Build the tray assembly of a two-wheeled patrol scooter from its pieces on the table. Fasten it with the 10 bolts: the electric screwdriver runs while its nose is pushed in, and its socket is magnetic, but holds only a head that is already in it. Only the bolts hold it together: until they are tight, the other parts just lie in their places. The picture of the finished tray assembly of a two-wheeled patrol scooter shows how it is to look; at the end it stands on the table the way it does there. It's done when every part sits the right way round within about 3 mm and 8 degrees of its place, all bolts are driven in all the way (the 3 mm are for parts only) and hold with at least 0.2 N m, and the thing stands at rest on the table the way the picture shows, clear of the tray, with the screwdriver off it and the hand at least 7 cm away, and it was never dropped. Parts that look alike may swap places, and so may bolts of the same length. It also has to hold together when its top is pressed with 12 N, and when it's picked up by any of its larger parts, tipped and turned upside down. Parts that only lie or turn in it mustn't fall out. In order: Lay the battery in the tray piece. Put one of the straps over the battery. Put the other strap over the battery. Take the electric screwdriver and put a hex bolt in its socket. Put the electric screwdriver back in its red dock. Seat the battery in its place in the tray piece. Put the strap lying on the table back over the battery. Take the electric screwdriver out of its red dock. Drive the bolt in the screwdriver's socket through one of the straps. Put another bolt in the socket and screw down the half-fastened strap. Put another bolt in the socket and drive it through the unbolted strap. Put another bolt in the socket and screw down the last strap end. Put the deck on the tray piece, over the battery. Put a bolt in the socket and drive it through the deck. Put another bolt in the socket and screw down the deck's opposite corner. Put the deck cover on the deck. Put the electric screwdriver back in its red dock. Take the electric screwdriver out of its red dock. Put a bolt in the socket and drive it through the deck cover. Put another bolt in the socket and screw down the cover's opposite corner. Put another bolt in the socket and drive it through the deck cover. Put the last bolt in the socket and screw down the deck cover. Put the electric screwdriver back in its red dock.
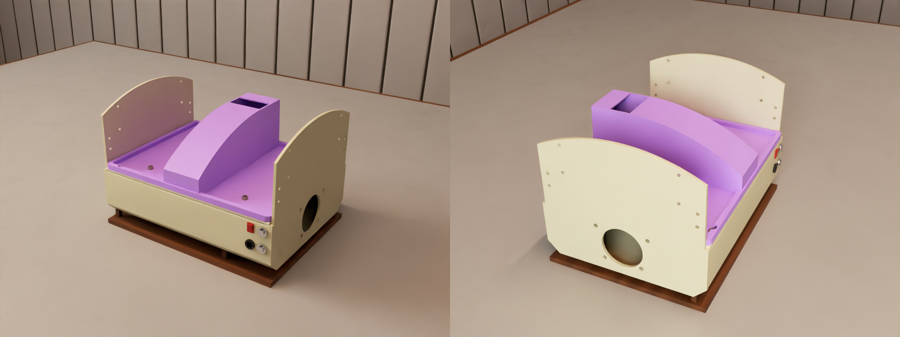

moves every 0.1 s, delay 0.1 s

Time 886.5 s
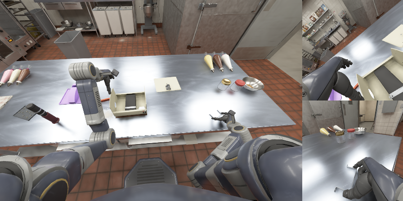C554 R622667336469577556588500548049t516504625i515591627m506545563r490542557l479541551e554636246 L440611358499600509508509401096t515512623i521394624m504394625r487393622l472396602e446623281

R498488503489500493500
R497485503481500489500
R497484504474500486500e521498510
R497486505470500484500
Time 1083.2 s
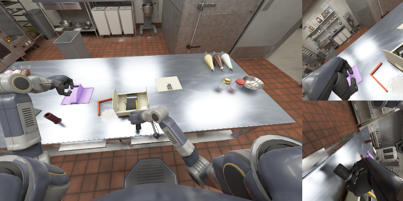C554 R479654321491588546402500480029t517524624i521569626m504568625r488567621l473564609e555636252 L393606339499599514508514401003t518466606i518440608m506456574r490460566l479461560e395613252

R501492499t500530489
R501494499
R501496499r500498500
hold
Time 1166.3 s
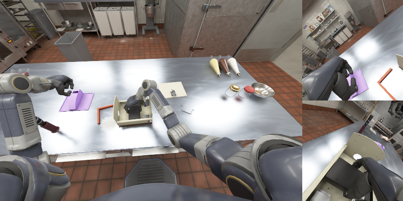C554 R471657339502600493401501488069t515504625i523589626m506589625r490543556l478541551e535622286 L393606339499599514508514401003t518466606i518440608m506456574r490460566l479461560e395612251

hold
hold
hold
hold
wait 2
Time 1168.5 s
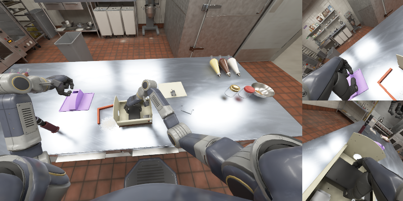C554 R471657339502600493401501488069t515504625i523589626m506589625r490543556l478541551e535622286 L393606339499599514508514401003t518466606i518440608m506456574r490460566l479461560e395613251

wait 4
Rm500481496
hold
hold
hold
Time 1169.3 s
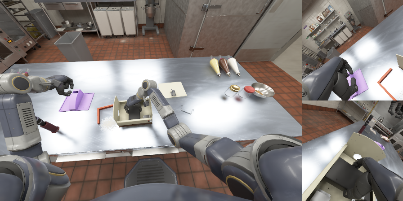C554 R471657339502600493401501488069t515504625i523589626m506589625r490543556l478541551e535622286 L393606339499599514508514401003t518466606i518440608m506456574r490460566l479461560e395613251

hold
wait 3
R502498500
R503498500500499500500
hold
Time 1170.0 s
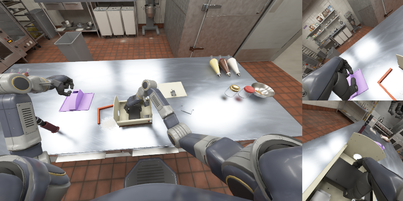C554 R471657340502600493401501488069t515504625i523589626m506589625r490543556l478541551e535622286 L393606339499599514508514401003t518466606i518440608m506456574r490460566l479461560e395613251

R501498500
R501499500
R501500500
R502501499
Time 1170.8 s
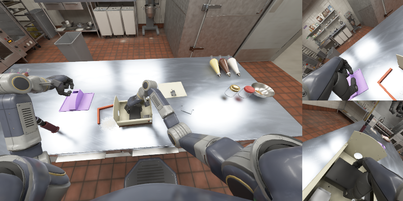C554 R472658340502600493401501487069t515504625i523589626m506589625r490543556l478541551e535622286 L393606339499599514508514401003t518466606i518440608m506456574r490460566l479461560e395613251

hold
Rt502534494i499482498m500480496
hold
hold
Rt501535494m499481496
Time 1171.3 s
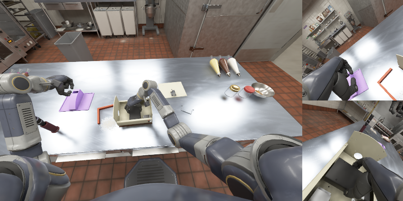C554 R472658340502600493401501487063t515507625i523585625m507585625r490543556l478541551e535622286 L393606339499599514508514401004t518466606i518440608m506456574r490460566l479461560e395613252

hold
hold
hold
Ri500484499
hold
hold
Rt502535494
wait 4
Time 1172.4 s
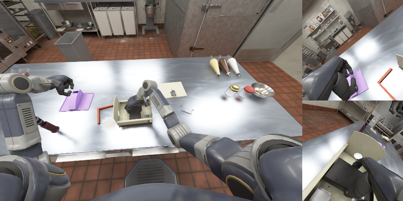C554 R472658340502600493401501487063t515508625i524585625m506586625r490543556l478541551e535622286 L393606339499599514508514401004t518466606i518440608m506456574r490460566l479461560e395612252

hold
hold
hold
hold
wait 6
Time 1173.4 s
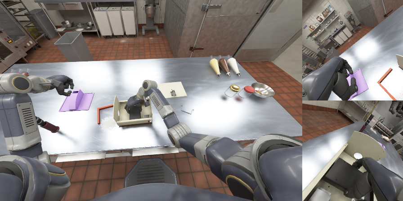C554 R472658340502600493401501487063t515508625i524585625m506586625r490543556l478541551e535622286 L393606339499599514508514401004t518466606i518440608m506456574r490460566l479461560e395612252

Rt503535494
hold
hold
hold
hold
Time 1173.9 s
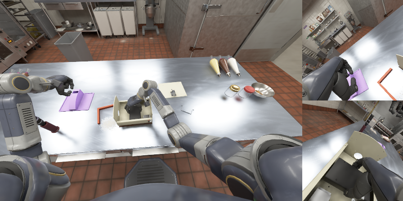C554 R472658340502600493401501487063t515508625i524585625m506586625r490543556l478541551e535622286 L393606339499599514508514401004t518466606i518440608m506456574r490460566l479461560e395612252

hold
hold
hold
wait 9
R501498499
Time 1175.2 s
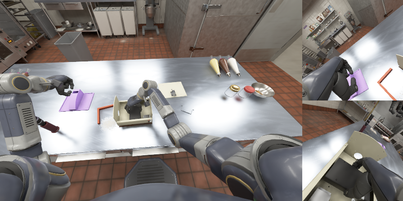C554 R472658340502600493401501487063t515508625i524585625m506586625r490543556l478541551e535622286 L393606339499599514508514401004t518466606i518440608m506456574r490460566l479461560e395612252

R500496499
R500496499t502537493i498481498m500479496
R501495499
R501496499m500480496
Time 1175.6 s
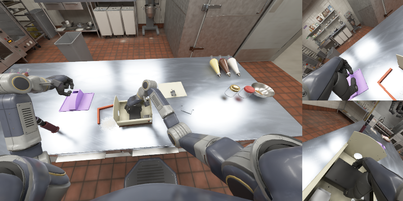C554 R472657340502600493401501487063t515507625i524585625m506585625r490543556l478541551e535622286 L393606339499599514508514401004t518466606i518440608m506456574r490460566l479461560e395612251

hold
R500499499
hold
R501500499
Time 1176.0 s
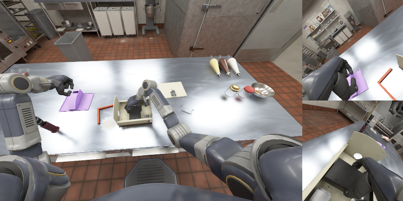C554 R471657340501600493401501487063t515507625i523585625m506585625r490543556l478541551e535622286 L393605339499599514508514401004t518466606i518440608m506456574r490460566l479461560e395612252

Ri499481498m500480496
R502502499
R502502498500500500500
hold
hold
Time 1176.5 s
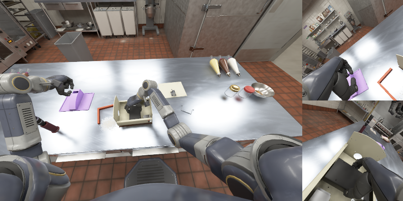C554 R471658340501600493401500487063t515507625i524585625m507585625r490543556l478541551e535622286 L393606339499599514508514401004t518466606i518440608m506456574r490460566l479461560e395613252

R502502499
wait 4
Rt503537493
hold
hold
Rm499479496
hold
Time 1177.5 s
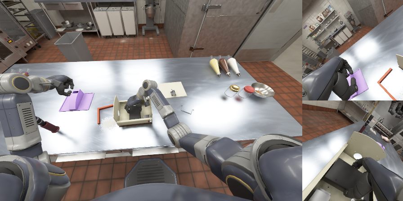C554 R471658340501600493401500487063t515507625i524585625m507585625r490543556l478541551e535622286 L393606339499599514508514401004t518466606i518440608m506456574r490460566l479461560e395613252

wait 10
Rm499479495
hold
hold
hold
hold
hold
hold
hold
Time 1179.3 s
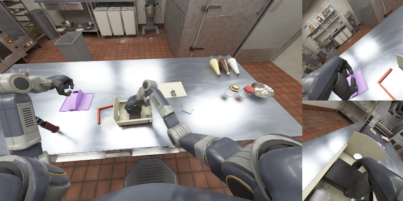C554 R471658340501600493401500487063t515507625i524585625m506585625r490543556l478541551e535622286 L393606339499599514508514401004t518466606i518440608m506456574r490460566l479461560e395613252

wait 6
R502500498
R502498499
R501498499
R500497499
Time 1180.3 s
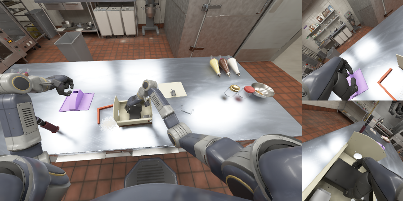C554 R472657340501600493401500487063t516507625i524585625m506585625r490543556l478541551e535622286 L393606339499599514508514401004t518466606i518440608m506456574r490460566l479461560e395612252

Rt503538493
R500498499
R500499499
R501501499
R501503498t501539492i499481497
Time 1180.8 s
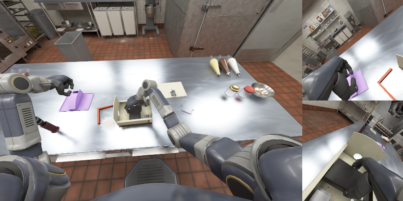C554 R471657340501600493401500487063t516506625i524584625m506584625r490543556l478541551e535622286 L393605339499599514508514401004t518466606i518440608m506456574r490460566l479461560e395612252

R500503498
hold
R500504499i498482498
hold
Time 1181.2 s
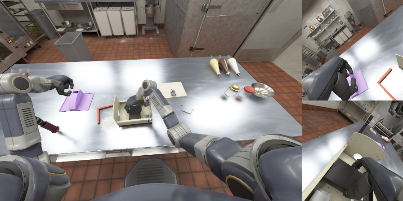C554 R471657340501600493401500487063t516506625i524583625m506583625r490543556l478541551e534622286 L393606339499599514508514401004t518466606i518440608m506456574r490460566l479461560e395613252

Rt502540492i498481498m500480496
Ri499481498
hold
hold
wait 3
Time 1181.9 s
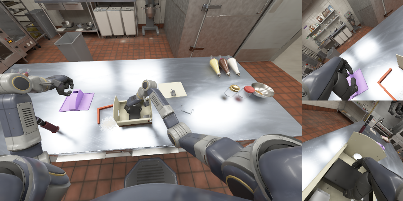C554 R471658340501600493401500487063t516505624i524583625m506583625r490543556l478541551e534622286 L393606339499599514508514401004t518466606i518440608m506456574r490460566l479461560e395613252

hold
hold
hold
hold
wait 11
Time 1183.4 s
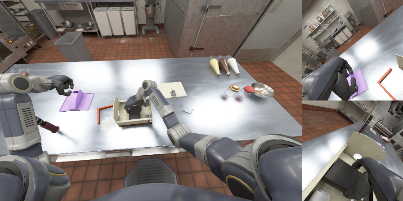C554 R471658340501600493401500487063t516505624i524583625m506583625r490543556l478541551e534622286 L393606339499599514508514401004t518466606i518440608m506456574r490460566l479461560e395613252

hold
hold
hold
hold
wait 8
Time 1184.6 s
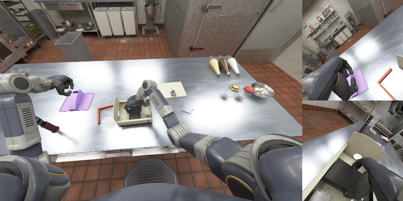C554 R471658340501600493401500487063t516505624i524583625m506583625r490543556l478541551e534622286 L393606339499599514508514401004t518466606i518440608m506456574r490460566l479461560e395612252

hold
hold
Rt503540492
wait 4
R501504498t501529497i499487499m499485497
Rt500508500i500496500m500496500
Rt500499500i500501500m500501500
Rt500498500i500502500m500502500
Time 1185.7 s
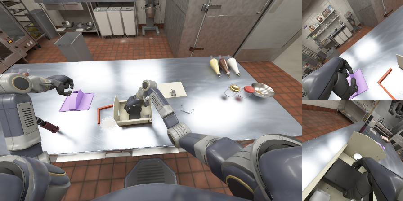C554 R471658340501600493401500487065t516503624i524584625m506584625r490543556l478541551e534622286 L393606339499599514508514401004t518466606i518440608m506456574r490460566l479461560e395613252

Rt500498500i500503500m500504500
Rt500497500i500504500m500504500
Rt500491500i500512500m500512500r500498505l500498504
Rt499492500i500512500m500511500r500497506l501498505
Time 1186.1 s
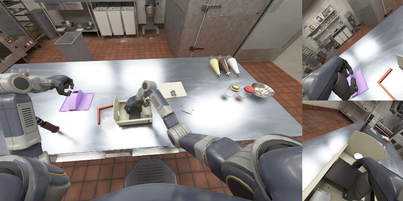C554 R471659340501600493401500487078t516498624i524591625m506591625r490543557l478541552e534622286 L393605339499599514508514401004t518466606i518440608m506456574r490460566l479461560e395612252

Rt499496500i500507500r500497507l500498506
Rt500501500r500499505l500499504
Rt500502500r500500504l500500503
hold
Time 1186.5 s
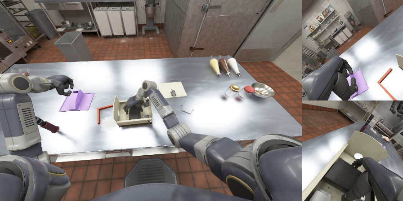C554 R471659340501600493401500487088t515495624i524598625m507598625r490540565l479539558e534622286 L393605339499599514508514401004t518466606i518440608m506456574r490460566l479461560e395612252

hold
Rl500500501
hold
hold
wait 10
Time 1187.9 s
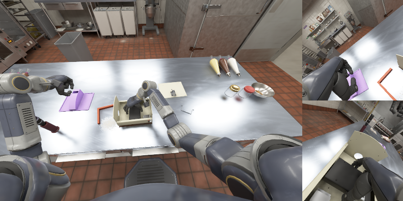C554 R471659340501600493401500487088t515495624i524598625m507598625r490540566l479539560e534622286 L393606339499599514508514401004t518466606i518440608m506456574r490460566l479461560e395612252

hold
hold
hold
hold
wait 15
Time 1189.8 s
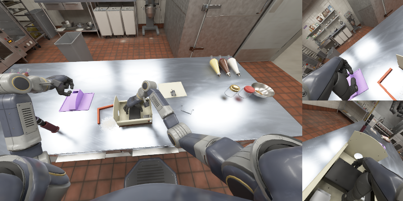C554 R471659340501600493401500487088t515495624i524598625m507598625r490540566l479539560e534622286 L393606339499599514508514401004t518466606i518440608m506456574r490460566l479461560e395612252

hold
hold
hold
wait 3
R501497499
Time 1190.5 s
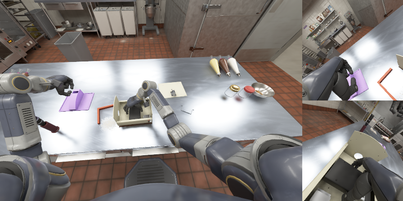C554 R471659340501600493401500487088t515495624i524598625m507598625r490540566l479539560e534622286 L393606339499599514508514401004t518466606i518440608m506456574r490460566l479461560e395612252

R501492499
R501483500
R502474499
R504465499500501500500
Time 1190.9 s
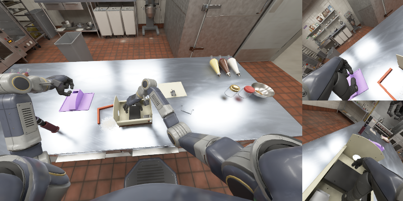C554 R471652340501600493401500487088t515495624i524598625m507598625r490540566l479539560e534621287 L393606339499599514508514401004t518466606i518440608m506456574r490460566l479461560e395612252

R506459501500503500500
R510457501500506500500
R514457499500509500500
R518458498500512500500
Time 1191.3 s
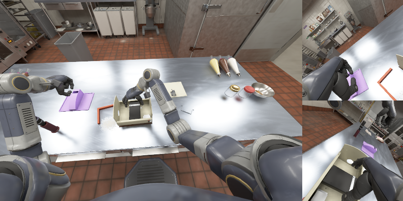C554 R475633340501600493400500496088t515495624i524598625m506598625r490540566l479539560e534619290 L393606339499599514508514401004t518466606i518440608m506456574r490460566l479461560e395612252

R522460499501514500500
R528464500501517500500
R534471501500521500500e503502499
R539479502500525499500
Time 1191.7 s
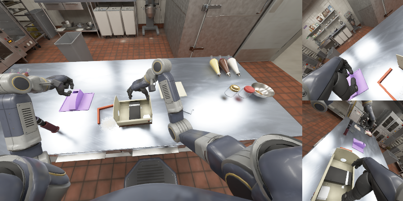C554 R487617341498600495403500523088t515495624i524598625m507598625r490540566l479539560e535619290 L393606339499599514508514401004t518466606i518440608m506456574r490460566l479461560e395613252

R543487502501527499500
R546493502501528499500
R547498501501529499500
R546500501501529499500
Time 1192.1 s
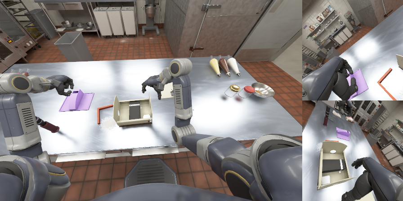C554 R507613342497600497422500562088t515495624i524598625m506598625r490540566l479539560e541624286 L393605339499599514508514401004t518466606i518440608m506456574r490460566l479461560e395612252

R544502501501529499500
R543506502500529498500
R542511502500528498500
R541516502501527498500
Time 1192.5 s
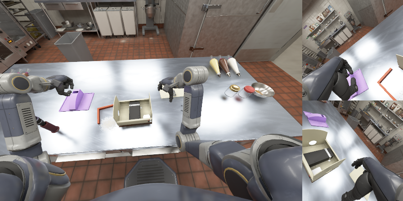C554 R526616343498600499457500590088t515495624i524598625m506598625r490540566l479539560e545628279 L393605339499599514508514401004t518466606i518440608m506456574r490460566l479461560e395612252

R539522501501525499500
R534524501500520499500
R525522500500515499500
R516515500500510499500
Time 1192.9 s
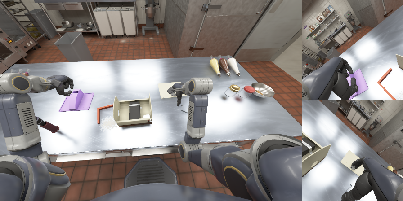C554 R540626344499600500488500599088t515495624i524598625m506598625r490540566l479539560e548633269 L393605339499599514508514401004t518466606i518440608m506456574r490460566l479461560e395612252

R508506499500505499500
R502501499
hold
hold
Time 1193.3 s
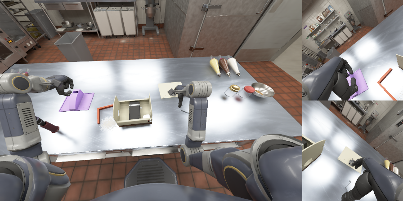C554 R542628344500600500492500600088t515495624i524598625m506598625r490540566l479539560e548633267 L393605339499599514508514401004t518466606i518440608m506456574r490460566l479461560e395612252

hold
hold
hold
B500495500
B500483500
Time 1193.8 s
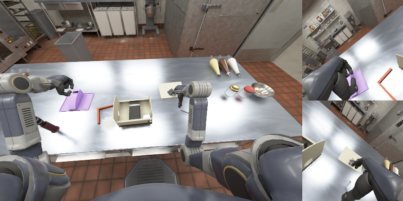C554 R542628344500600500492500600088t515495624i524598625m506598625r490540566l479539560e549633267 L393606339499599514508514401004t518466606i518440608m506456574r490460566l479461560e396612252

B500469500
B499456500
B499447500
B499444500
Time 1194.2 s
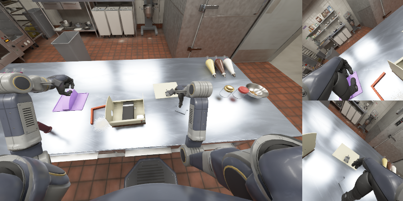C554 R543628344500600500492500600088t515495624i524598625m506598625r490540566l479539560e549633267 L394605339499599514508514401004t518466606i518440608m506456574r490460566l479461560e396612252

B499445499
B500450499
B500458500
B500470500
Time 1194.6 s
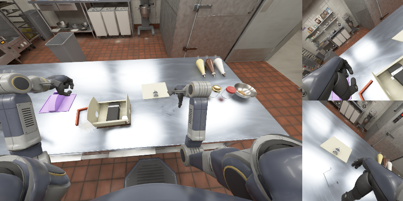C554 R541628344500600500492500600088t515495624i524598625m506598625r490540566l479539560e547633267 L393605339498599514508514401004t518466606i518440608m506456574r490460566l479461560e394612252

B500485500
hold
hold
hold
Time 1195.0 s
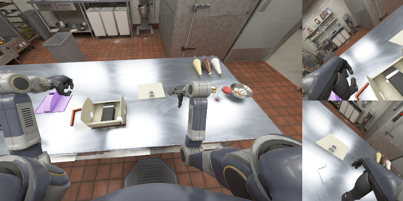C554 R542628344500600500492500600088t515495624i524598625m506598625r490540566l479539560e548633267 L393606339499599514508514401004t518466606i518440608m506456574r490460566l479461560e395612252

hold
hold
hold
hold
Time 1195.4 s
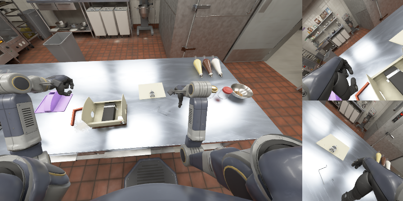C554 R542628344500600500492500600088t515495624i524598625m506598625r490540566l479539560e548633267 L393605339499599514508514401004t518466606i518440608m506456574r490460566l479461560e395612252

hold
hold
hold
hold
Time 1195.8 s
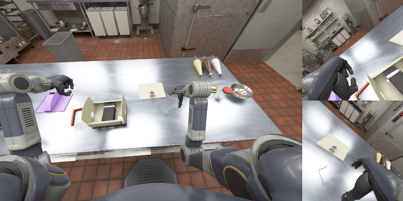C554 R542628344500600500492500600088t515495624i524598625m506598625r490540566l479539560e548633267 L393605339499599514508514401004t518466606i518440608m506456574r490460566l479461560e395612252

hold
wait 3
Ri499500500
Rt500499500i498502500m499491499
Rt500497500i495504500m498471490
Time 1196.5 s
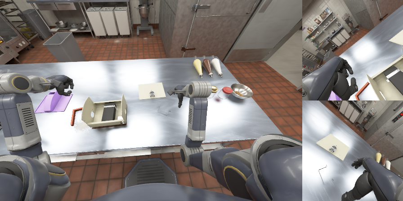C554 R542628344500600500492500600088t515495624i524598625m506598625r490540566l479539560e548633267 L393605339499599514508514401004t518466606i518440608m506456574r490460566l479461560e395612252

Rt500494499i493506499m499452470
Rt500494499i494505498m501458456
hold
Ri498502499
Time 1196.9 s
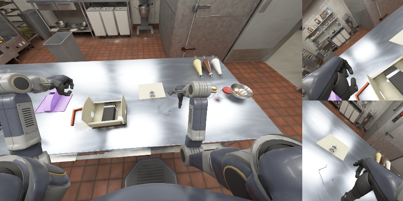C554 R542628344500600500492500600071t515488623i516603625m506546587r490540566l479539560e548633267 L393605339499599514508514401004t518466606i518440608m506456574r490460566l479461560e395612252

Rm500498493
Rm500500495
hold
hold
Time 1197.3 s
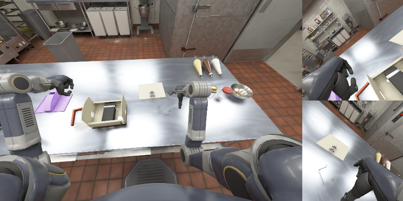C554 R542628344500600500492500600071t515488623i515604624m506544575r490540566l479539560e548633267 L393605339499599514508514401004t518466606i518440608m506456574r490460566l479461560e395612252

hold
R499501499500498499500
R494505498501492495500
R489510496502485490500
R485516493504478485500
